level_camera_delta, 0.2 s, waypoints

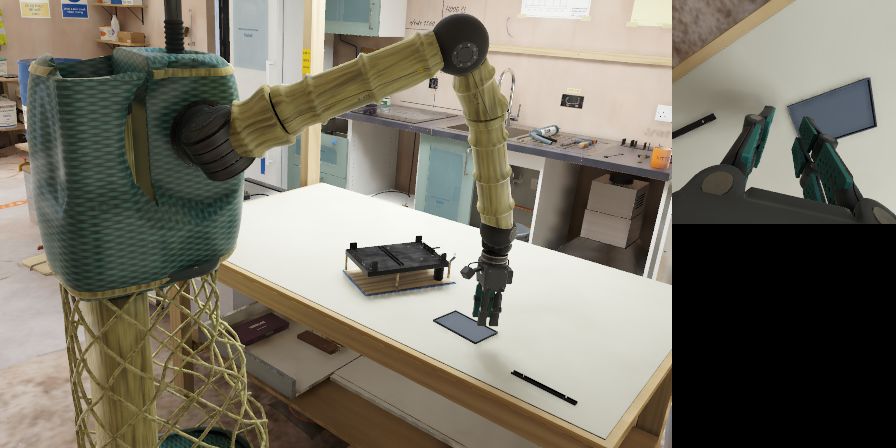R 410 712 1345, -1 100 0, -4 0 100, 35. Base. Camera 800, 1 34 94, 100 -4 0

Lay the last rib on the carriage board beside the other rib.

R524504458499524500495
